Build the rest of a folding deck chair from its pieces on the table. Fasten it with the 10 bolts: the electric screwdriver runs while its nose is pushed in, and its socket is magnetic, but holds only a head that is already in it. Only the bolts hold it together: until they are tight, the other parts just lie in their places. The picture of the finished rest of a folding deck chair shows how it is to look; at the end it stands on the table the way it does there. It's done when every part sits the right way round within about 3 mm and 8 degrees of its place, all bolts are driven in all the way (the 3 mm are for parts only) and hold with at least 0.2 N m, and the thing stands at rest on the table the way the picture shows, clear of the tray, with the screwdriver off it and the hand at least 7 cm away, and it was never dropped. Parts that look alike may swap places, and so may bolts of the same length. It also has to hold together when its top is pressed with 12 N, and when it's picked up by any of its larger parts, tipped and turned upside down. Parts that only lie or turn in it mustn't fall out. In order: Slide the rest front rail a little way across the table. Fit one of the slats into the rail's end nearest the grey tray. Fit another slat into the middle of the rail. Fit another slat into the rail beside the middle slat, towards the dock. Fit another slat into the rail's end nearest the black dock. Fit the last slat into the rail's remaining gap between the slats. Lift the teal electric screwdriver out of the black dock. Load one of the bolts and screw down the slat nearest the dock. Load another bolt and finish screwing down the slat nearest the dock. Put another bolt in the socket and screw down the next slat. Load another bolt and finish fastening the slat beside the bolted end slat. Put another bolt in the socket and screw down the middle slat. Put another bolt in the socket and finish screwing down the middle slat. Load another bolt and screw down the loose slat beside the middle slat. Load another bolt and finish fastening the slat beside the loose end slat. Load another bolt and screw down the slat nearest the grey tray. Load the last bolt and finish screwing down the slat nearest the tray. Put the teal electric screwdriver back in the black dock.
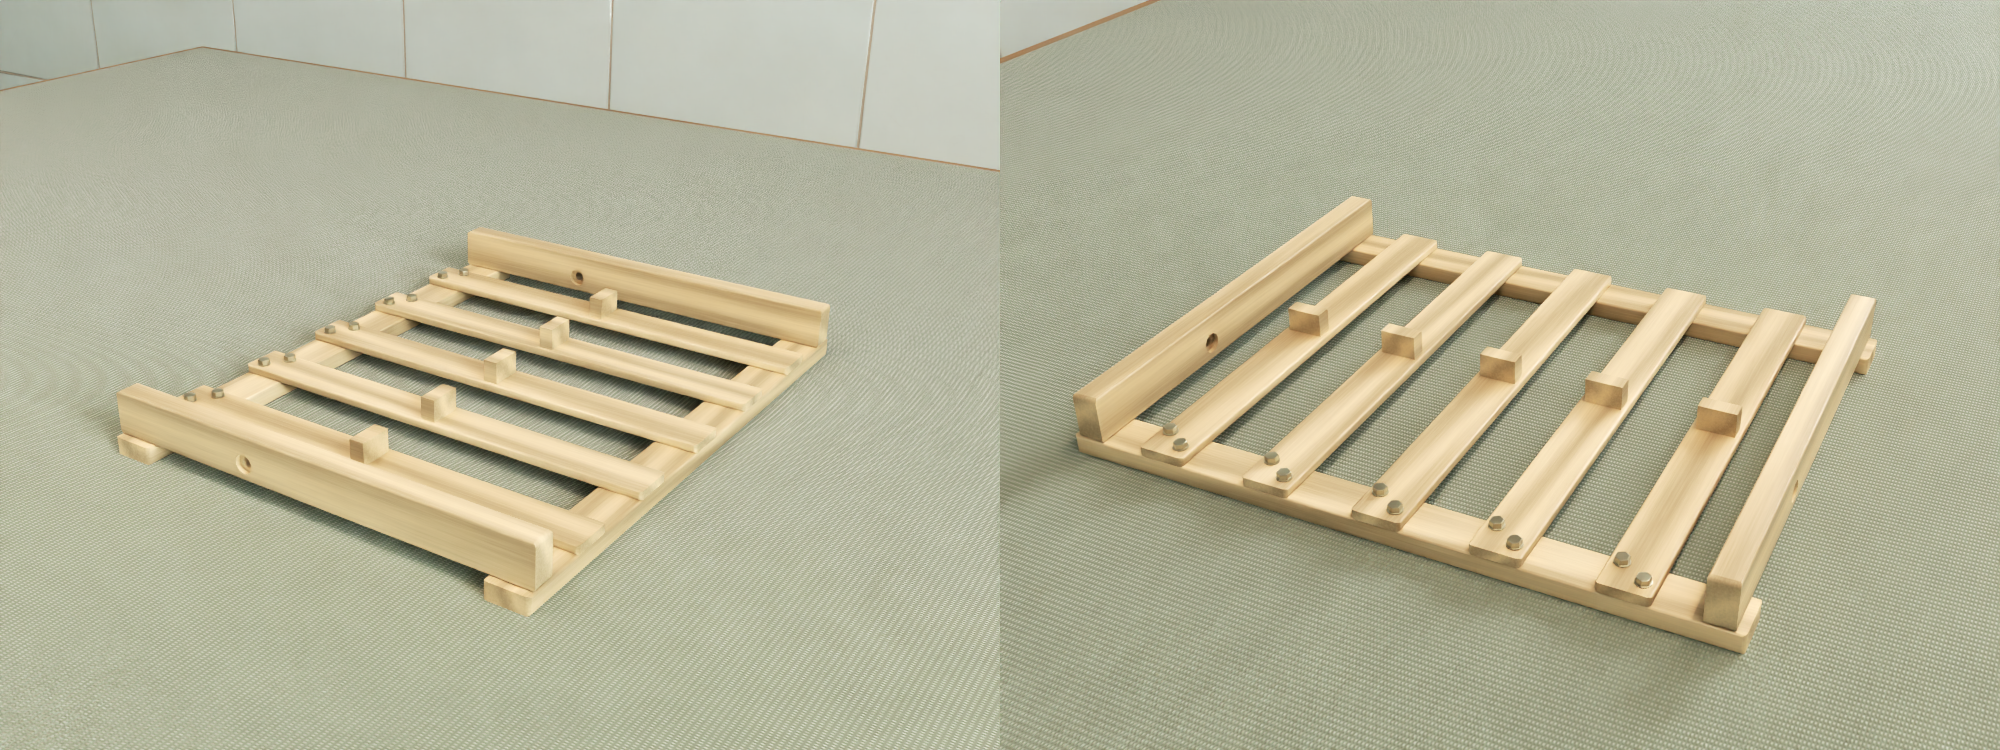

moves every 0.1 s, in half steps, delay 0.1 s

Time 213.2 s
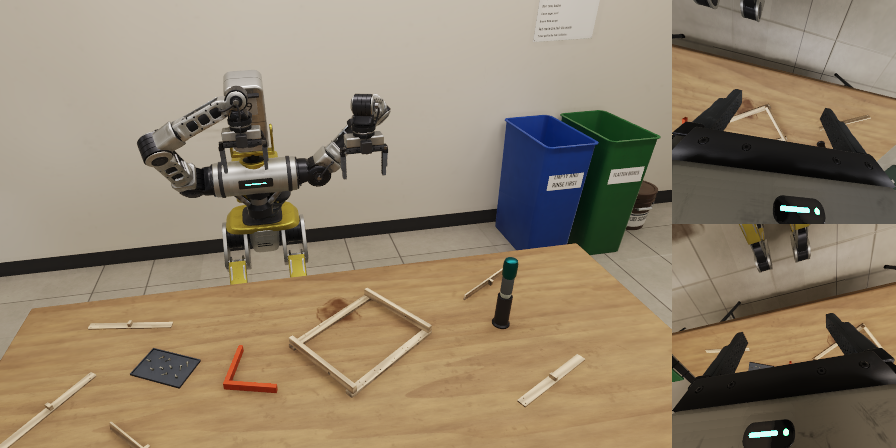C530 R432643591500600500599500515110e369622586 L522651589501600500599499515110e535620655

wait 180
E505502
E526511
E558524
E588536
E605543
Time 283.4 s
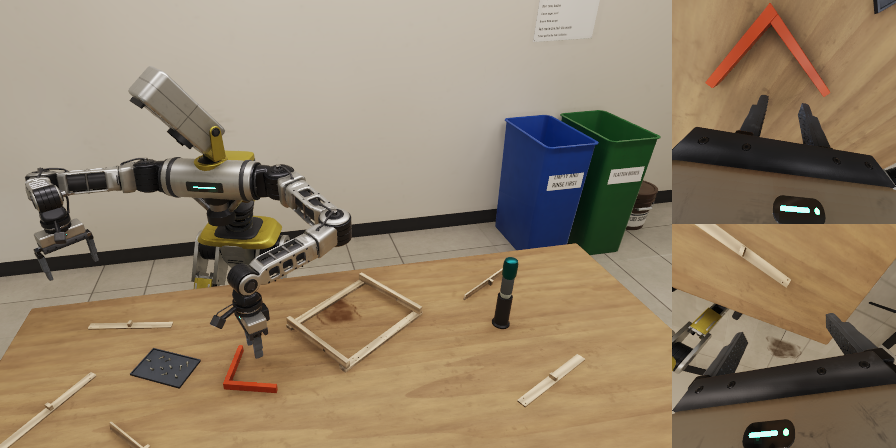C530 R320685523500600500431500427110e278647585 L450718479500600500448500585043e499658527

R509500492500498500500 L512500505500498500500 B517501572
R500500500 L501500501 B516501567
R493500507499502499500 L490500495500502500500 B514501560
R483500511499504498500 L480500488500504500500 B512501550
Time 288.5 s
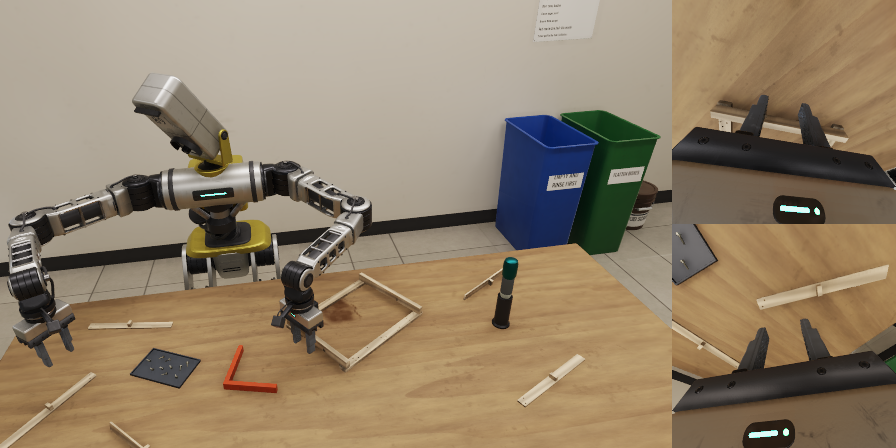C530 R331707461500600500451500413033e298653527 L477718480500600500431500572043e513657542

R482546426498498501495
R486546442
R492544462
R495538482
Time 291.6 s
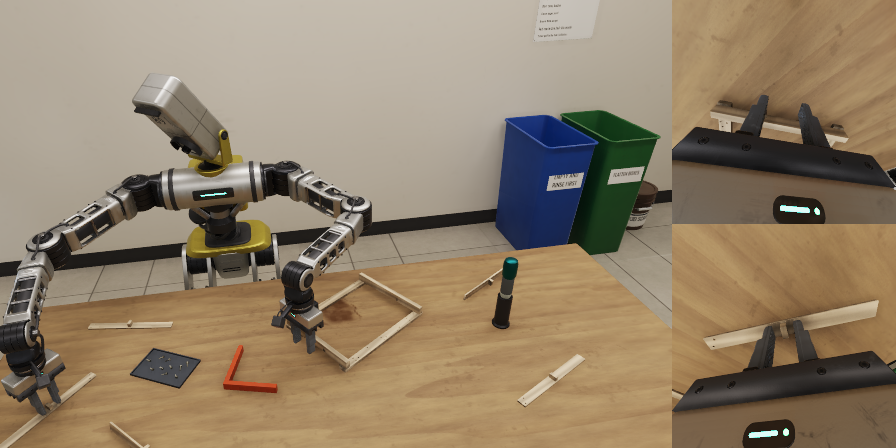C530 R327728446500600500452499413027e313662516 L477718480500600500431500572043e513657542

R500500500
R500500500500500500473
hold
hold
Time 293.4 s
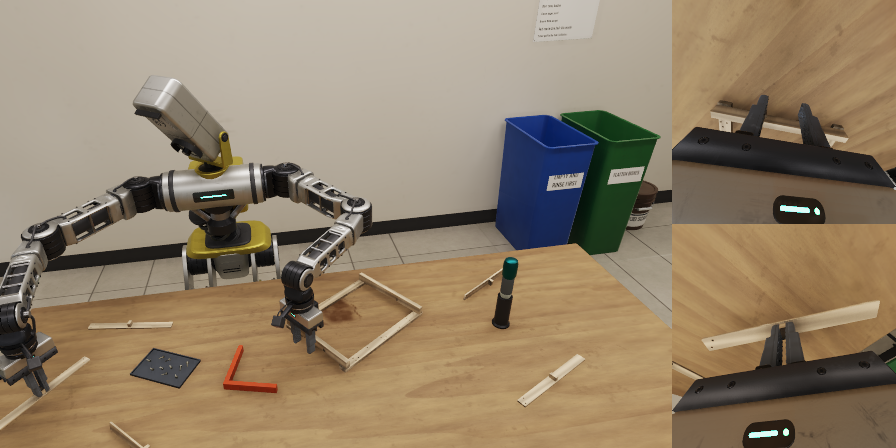C530 R327714446500600500452499413007e311656516 L477718480500600500431500572043e513658542

R518500491500496500500 L513500508500496500500 B483500519
R543498482500492500500 L533500522500492500500 B468499536
R566494478498488501500 L550498535500488500500 B457498548
R562498480498488501500 L545498534500490500500 B456498549
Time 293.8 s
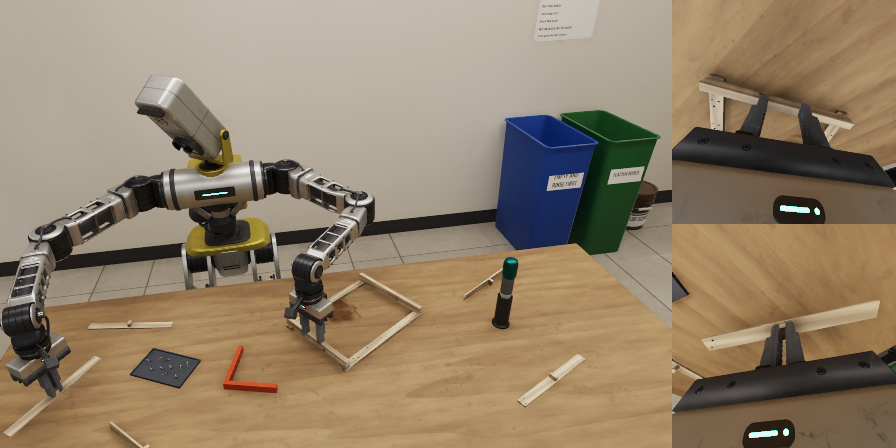C530 R339715446500600500459500409007e319656516 L485719493500600500425500566043e517658557

R531500490 B465499539
R486502502499502498500 L489500490500502500500 B481499522
R447504508499510498500 L466502467500508500500 B495500510
R443506509502510499500 L466502467502510499500 B502500514
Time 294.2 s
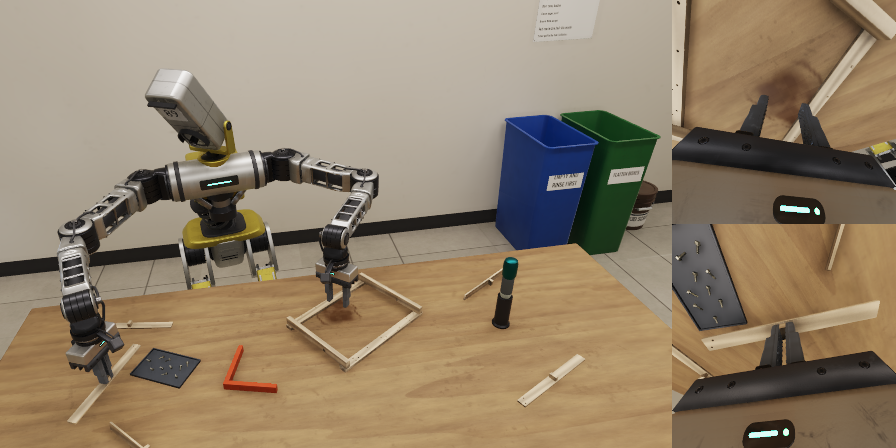C530 R362714453499600499475499403007e332656519 L499718522500600500416500554043e521658590

R482500503 L491500489500504500500 B504500528
R532498493501494502500 L518500517500494500500 B503500543
R560498488500490500500 L534500534500490500500 B503500555
R563500491500490500500 L534500539500490500500 B503500564
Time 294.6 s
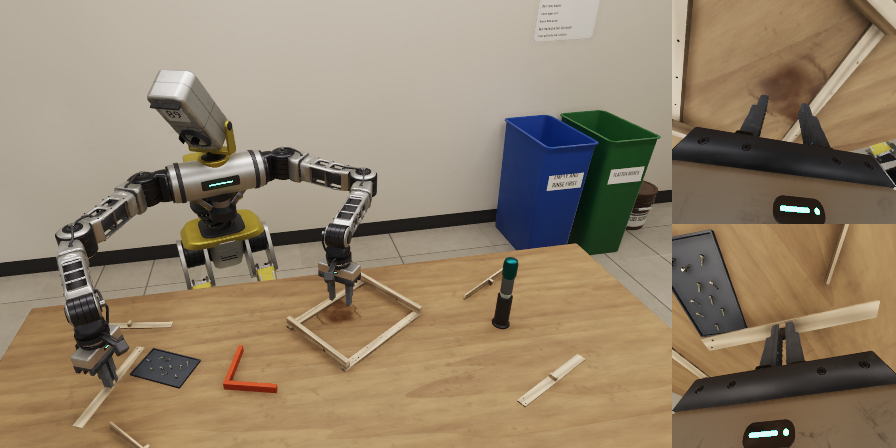C530 R370715450500600500479500402007e337656514 L503718526500600500413500549043e522658596

R555500496498490501500 L527500536500490500500 B503500569
R543500500498492500500 L517500529500492500500 B503501572
R527498501 L509500519 B503501571
B503500568
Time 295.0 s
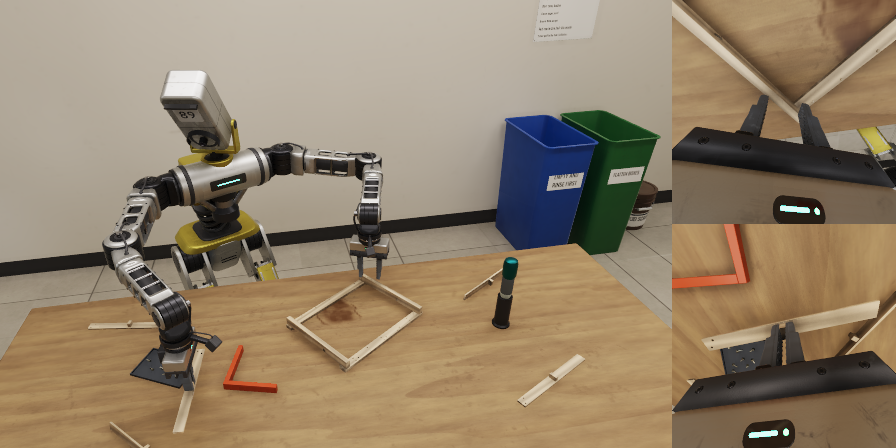C530 R418715447500600500507500400007e372656503 L525718557501600500403501524043e527658629

R492500497 L498500494 B503500561
R474500492500504500500 L492500480500504500500 B503500551
R458500489500506500500 L489500468500508500500 B502500539
R445500484500508498500 L487500459500510500500 B501500525
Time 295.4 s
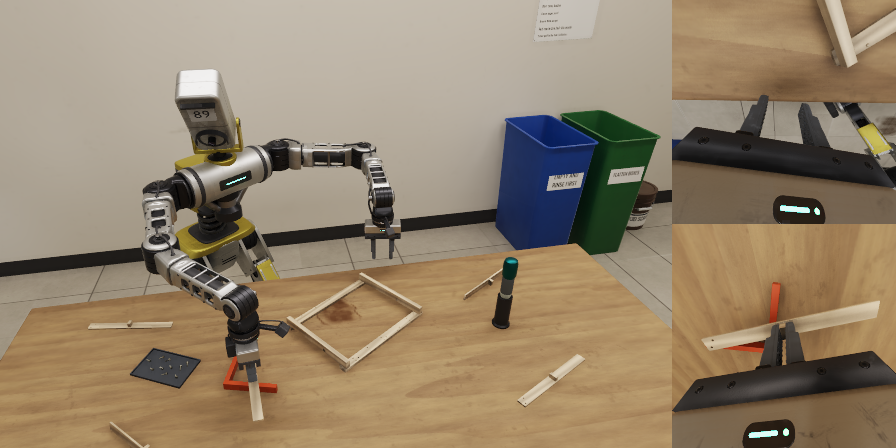C530 R450714452500600499525499403007e394656498 L536719579500600500400500506043e524658650

R435500482500512498500 L485498450500510500500 B501500511
R433502483502512500500 L484498446500510500500
R443502485502510500500 L485500454500510500500
R465500492500506500500 L491500473500506500500
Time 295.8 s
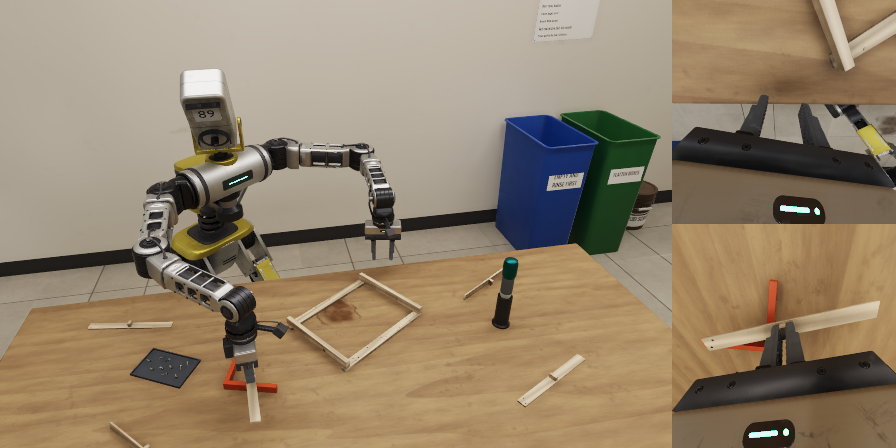C530 R445715450500600499522499402007e387656494 L535718575500600500400500509043e522659646

R484498498 L497500488
hold
R498500500 L500500498500502500500
hold
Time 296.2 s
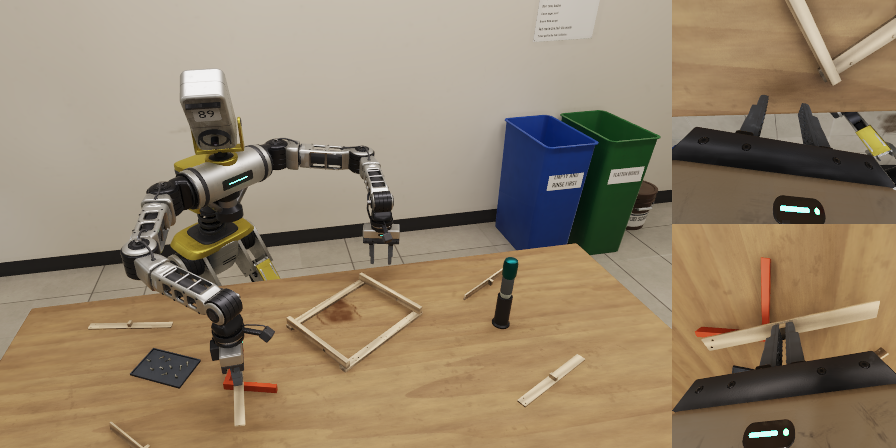C530 R440714449500600499519499402007e383656493 L533718571500600500401500511043e522659642

hold
hold
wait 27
R513500512500504500500
R529498527500512500500
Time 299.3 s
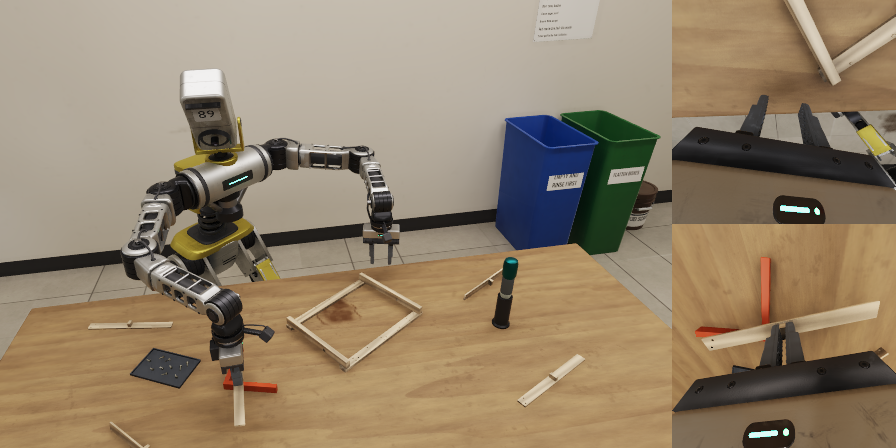C530 R440714449500600499519499402007e383656493 L533718571500600500401500512043e522659642

R542498539500530500500
R545498543500548500500
R543498543500558500500
R540496541500562500500
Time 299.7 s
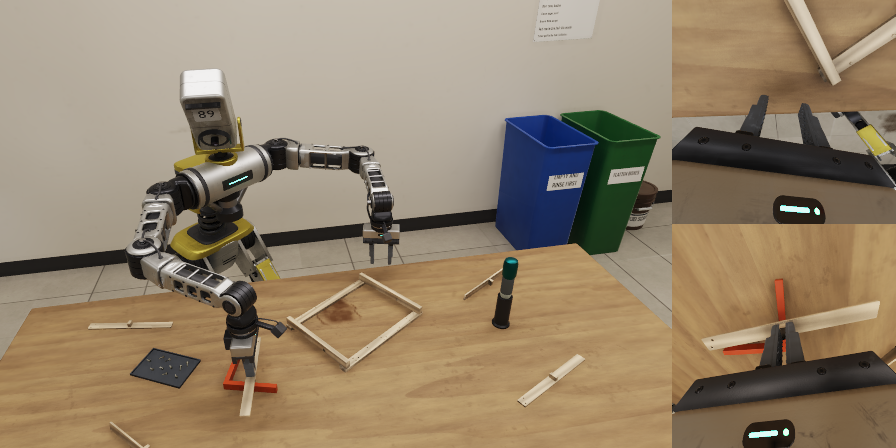C530 R448714457500600499498499400007e386656494 L533718571500600500401500512043e522659642

R540496537500564500500
R538498535500564500500
R538498536500564500500
R538500536500564500500
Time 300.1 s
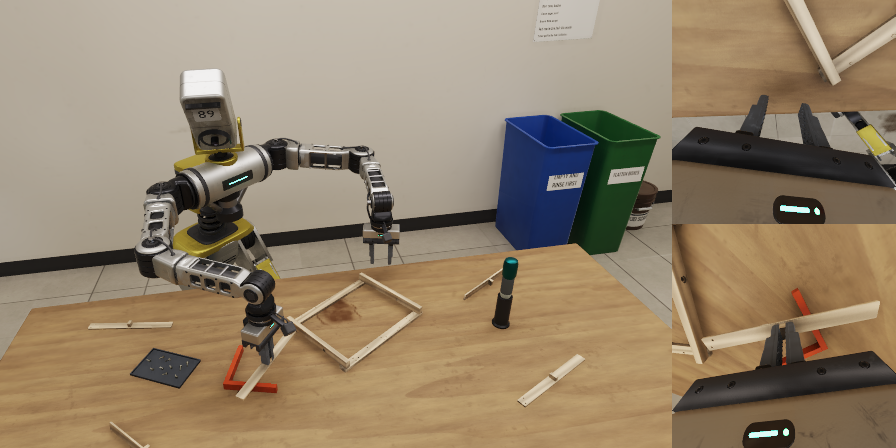C530 R457714465499600499452499412007e391656495 L533718571500600500401500512043e522659642

R536500536500564500500
R536498536500564498500
R538498536500564498500
R538498536500564500500
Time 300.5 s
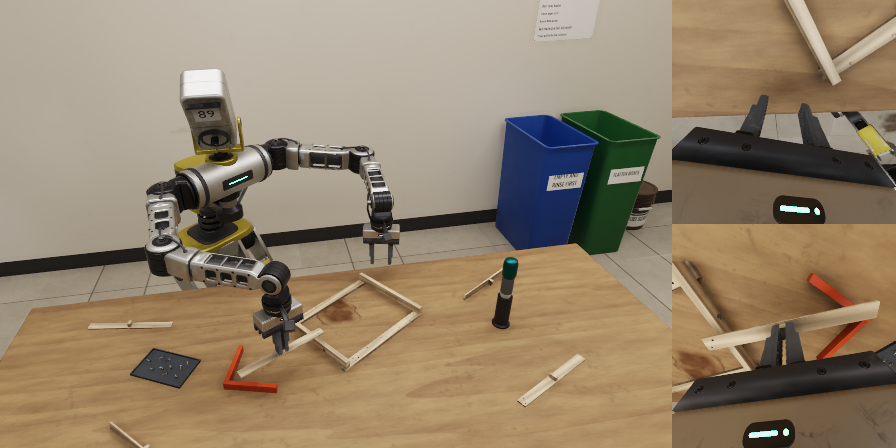C530 R465713473499600499417499445007e397656496 L533718571500600500401500512043e522659642

R538498536500566500500
R538498535500566500500
R538498535500564500500
R536498536500564500500
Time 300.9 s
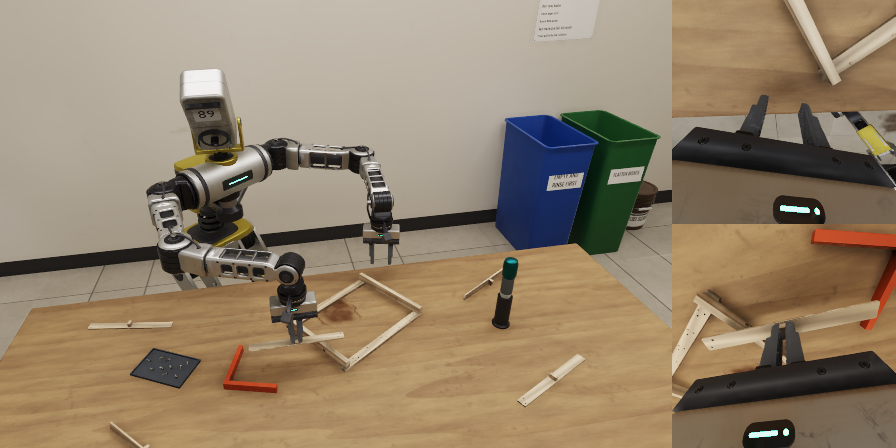C530 R473713481499600500400499490007e404656499 L533718571500600500401500512043e522659642

R536498536500564500500
R538498536500564500500
R540498539500564500500
R540498539500562498500
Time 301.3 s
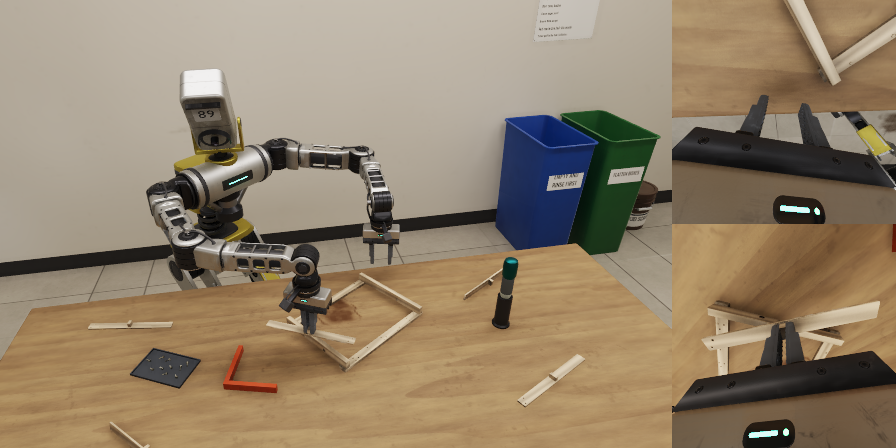C530 R480713488499600500405499532007e411656503 L533718571500600500401500512043e522659642

R536508534500552498500
R531520532500538500500
R522532521500522500500
R511540509
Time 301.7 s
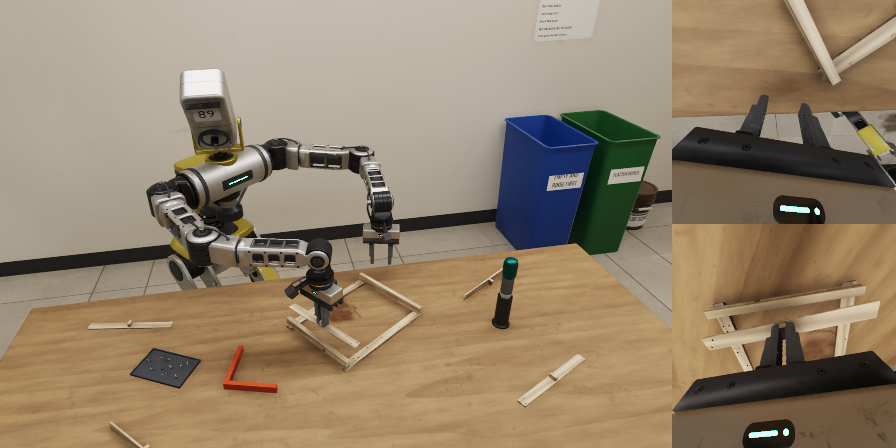C530 R489714497499600500429499570007e418657507 L533718571500600500401500512043e522659642

R504542502
R500538500500500500500
R500522500
hold
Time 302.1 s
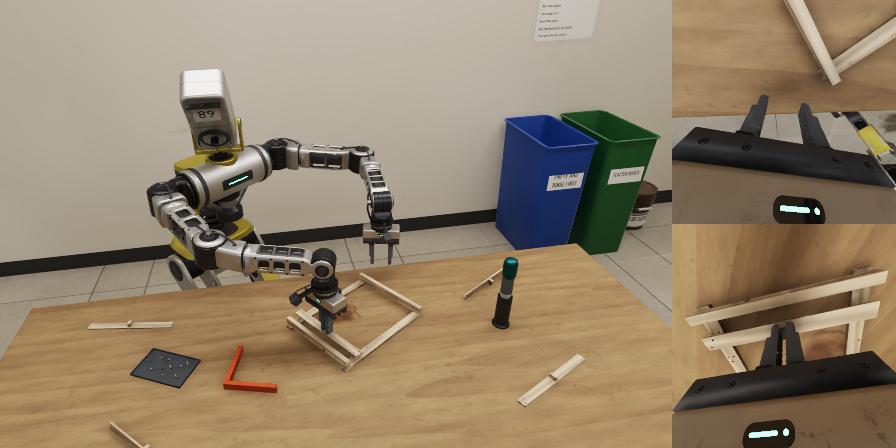C530 R491723498499600500431499573007e420662509 L533718571500600500401500512043e522659642

R500500500
hold
R500500500
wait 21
R500504500
R500508500
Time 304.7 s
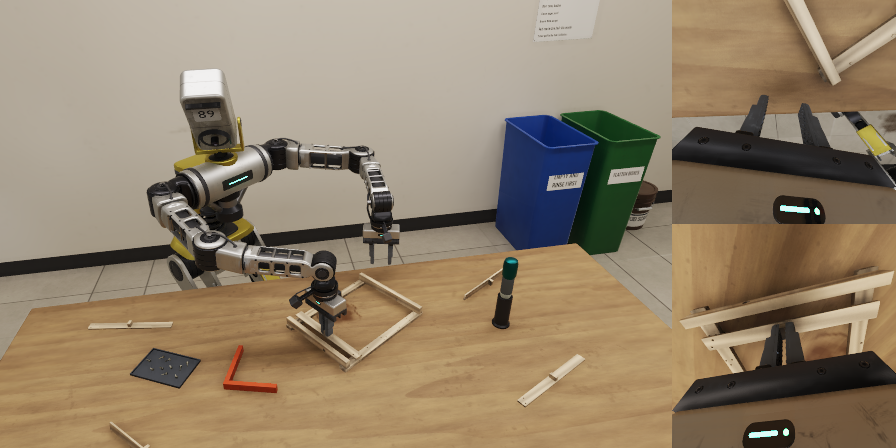C530 R491724498499600500431499573007e420662509 L533718571500600500401500512043e522659642

R500508500
R500506500
R500506500
R500508500
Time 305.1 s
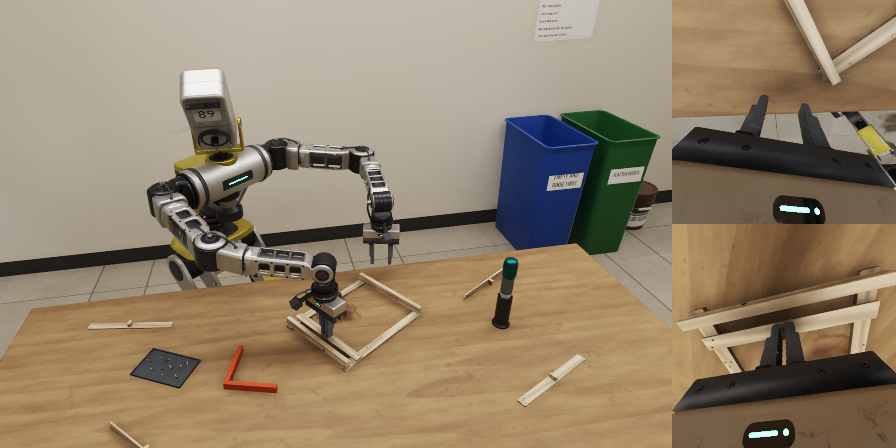C530 R491725498499600500431499573007e420663509 L533718571500600500401500512043e522659642

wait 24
R500502500
R500498500502500502500
R500496500
R500498500
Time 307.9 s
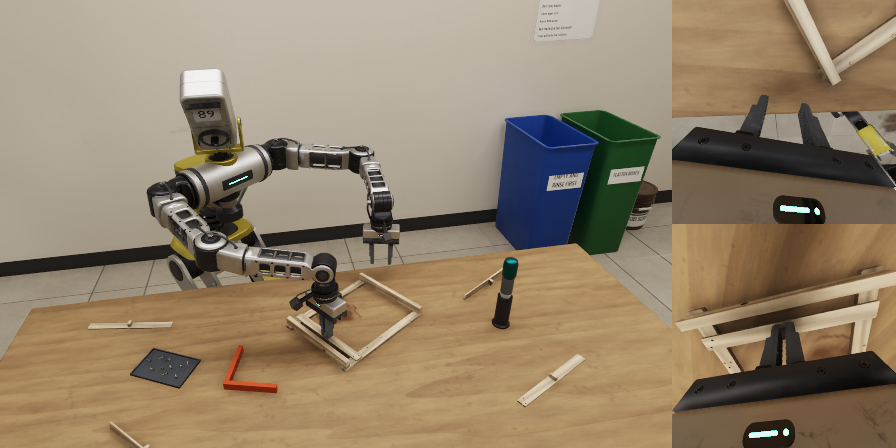C530 R491726498499600500431499573007e420663509 L533718571500600500401500512043e522659642

R500504500
R500508500
hold
hold
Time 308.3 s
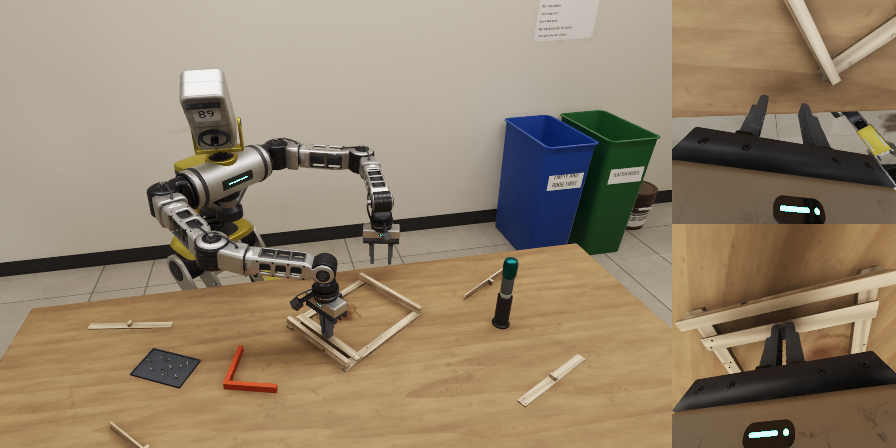C530 R491726498499600501431499573007e421663510 L533718571500600500401500512043e522659642

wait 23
R498502500
R498498500502500502500
R500496500
R500498500
R500504498
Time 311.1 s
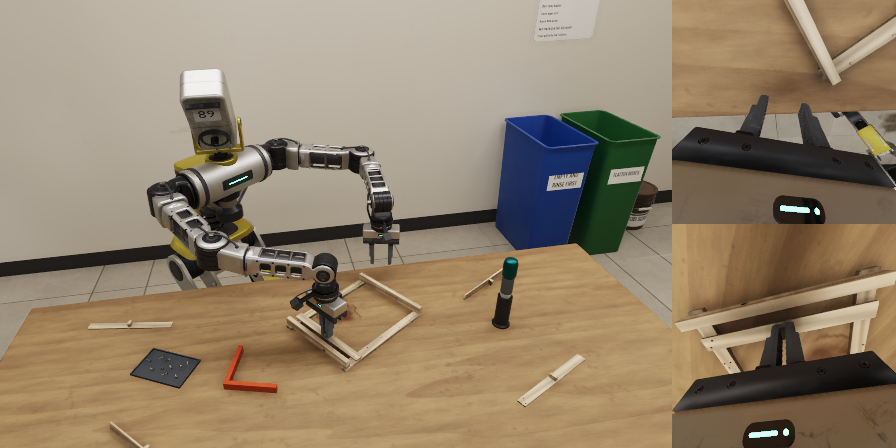C530 R491725498498600501431498573007e421663510 L533718571500600500401500512043e522659642

R500508498
R500508500
hold
hold
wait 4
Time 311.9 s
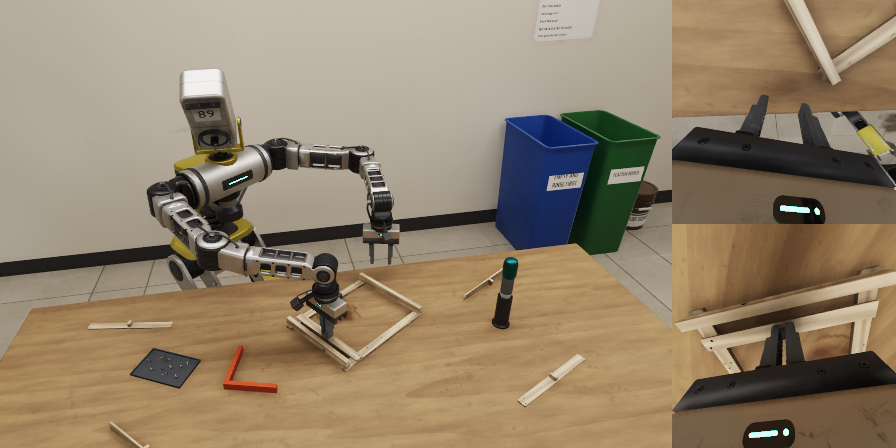C530 R491726498498600501431498573007e421663510 L533718571500600500401500512043e522659642

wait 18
R498504500
R500500500
R500496500502500502500
hold
R500502500
R500506502
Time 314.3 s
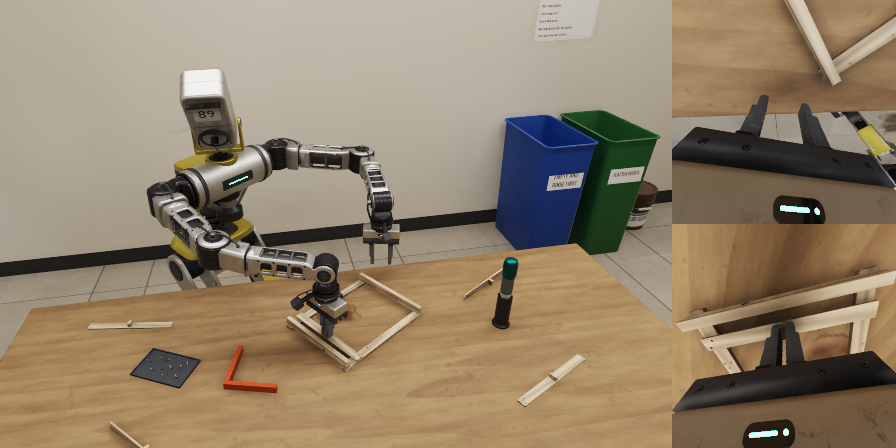C530 R491725498497600502432497573007e422663510 L533718571500600500401500512043e522659642

R498508502
hold
R498506500
hold
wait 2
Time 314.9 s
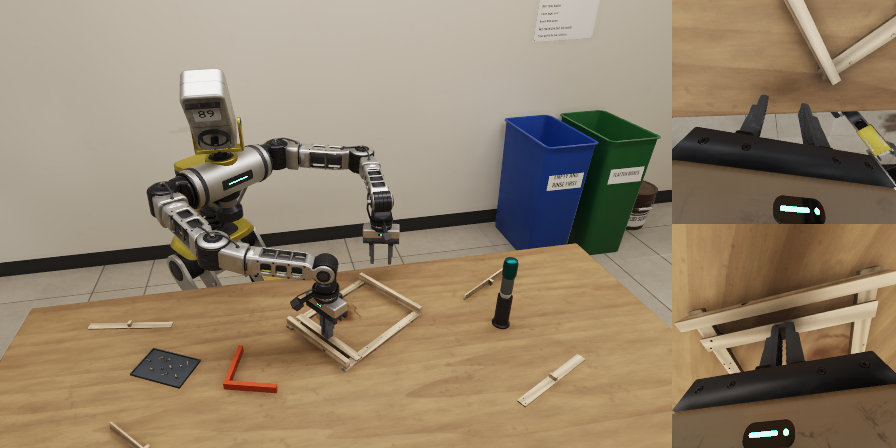C530 R491726498498600501431498573007e421663510 L533718571500600500401500512043e522659642

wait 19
R500500500
R500496500502500502500
hold
R500500500
R500506500
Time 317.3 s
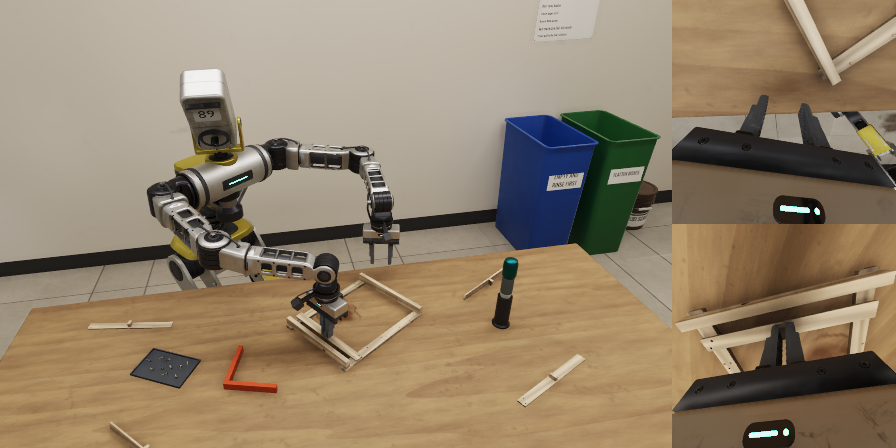C530 R491725498497600502432497573007e422663511 L533718571500600500401500512043e522659642

R500508500
R500508500
hold
R498506500502500500500
hold
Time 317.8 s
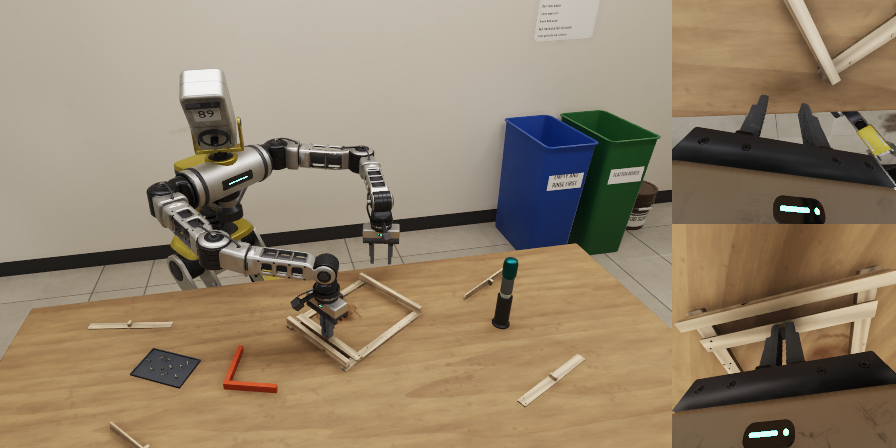C530 R491726498497600502432497573007e422663511 L533718571500600500401500512043e522659642

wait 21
R500502500
R498498502
R498496502
R500500500
R500504500
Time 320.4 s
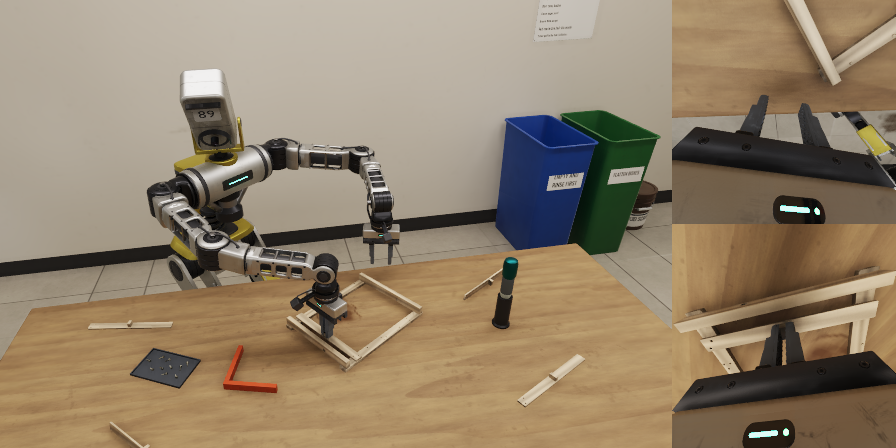C530 R491725498497600502432497573007e421663510 L533718571500600500401500512043e522659642

R500508500
hold
hold
hold
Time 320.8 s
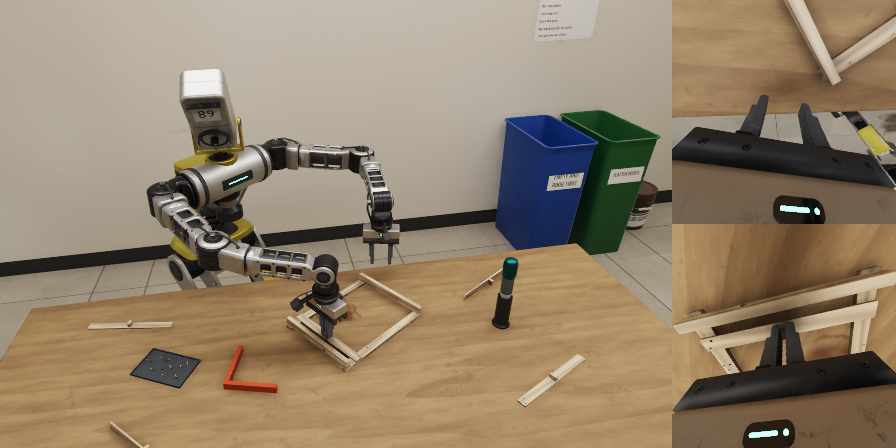C530 R491726498498600502432497573007e422663510 L533718571500600500401500512043e522659642

hold
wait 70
R500502500502500502517
hold
R500502502500500500500
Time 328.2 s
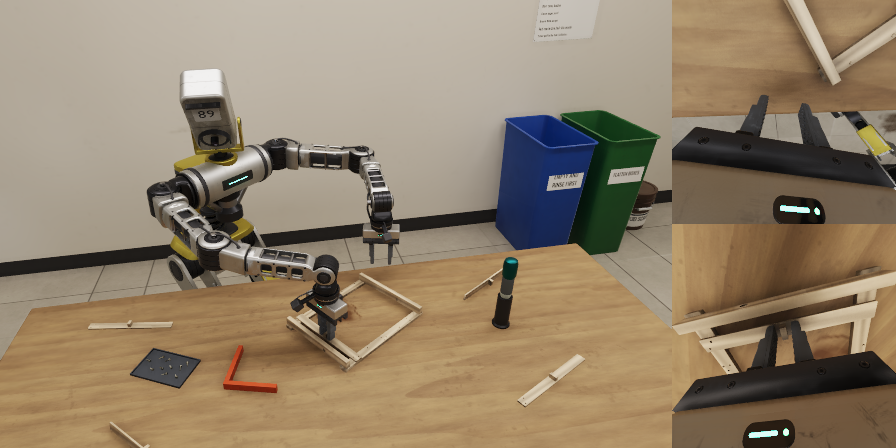C530 R491726498497600503432496573023e422663511 L533718571500600500401500512043e522659642

R500492500
R500474498
R489456489500494500500
R469446474498488502500
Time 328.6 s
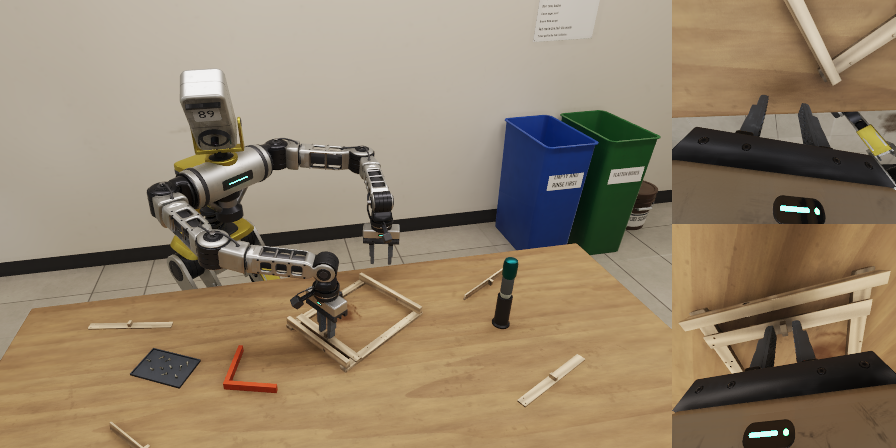C530 R490722497497600502431496573024e422662510 L533718571500600500401500512043e522659642

R447458456496474504500e456468465
R434478444493454507500
R432496442491442511500
R439500449490438513500
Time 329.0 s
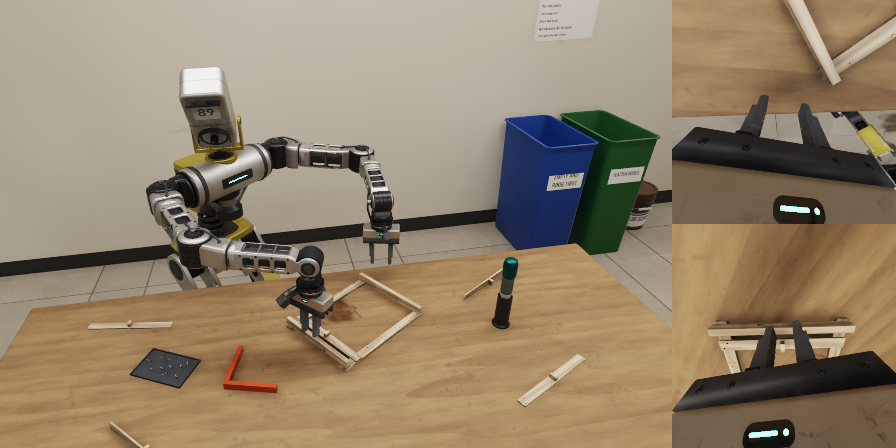C530 R480715489494600498418497557024e413656504 L533718571500600500401500512043e522658642

R447500454492438515500
R449500456494440515500
R449500454494440515500
R447498454494440517504
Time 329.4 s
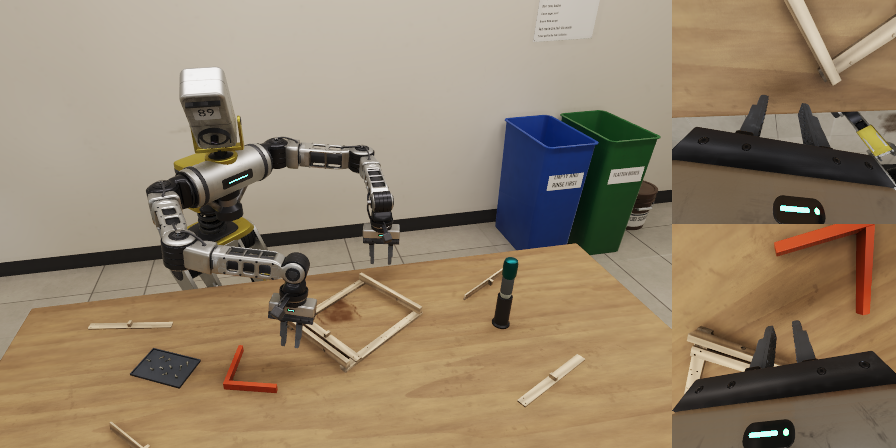C530 R466715477487598486401488510024e404655499 L533718571500600500401500512043e522658642

R447500454496440520500
R447500454498440522500
R447500456497440524497
R449498456499442524500
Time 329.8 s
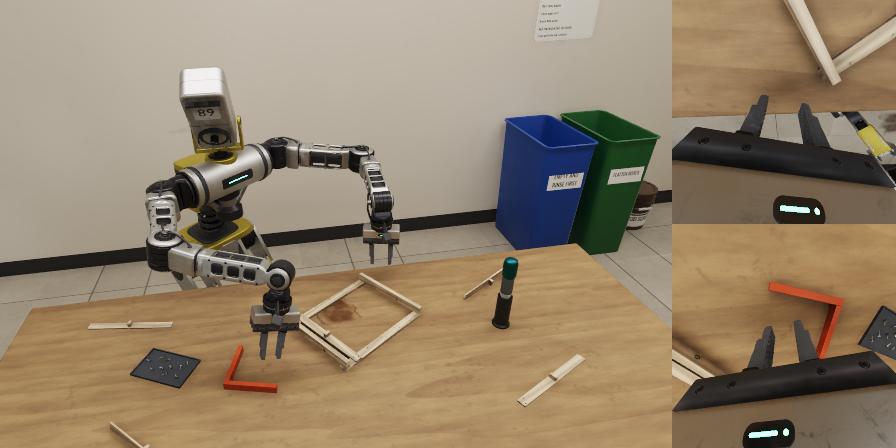C530 R456715468481596477408475471028e397653496 L533718571500600500401500512043e522658642

R451498454501442526500
R451500454501442528500
R449500456501444528500
R447498456503444528500
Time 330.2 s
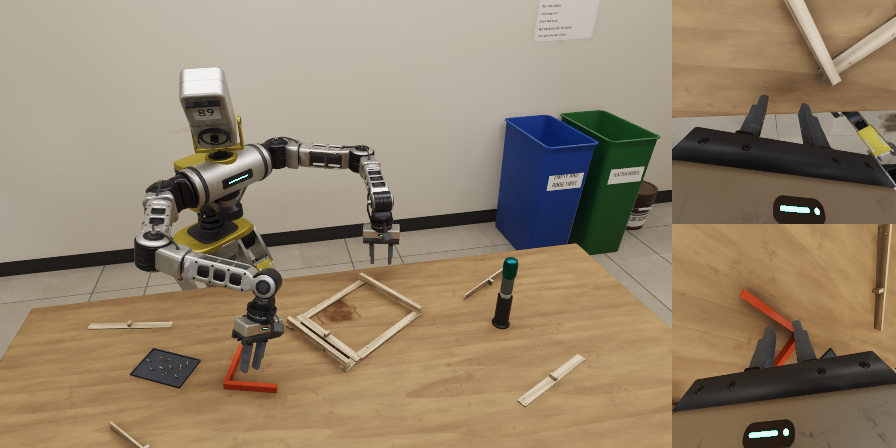C530 R444715457475591466440458432025e390652495 L533718571500600500401500512043e522658642

R447496456505444531504
R447498456504446533500
R449498456504448535500
R449498454506448535497
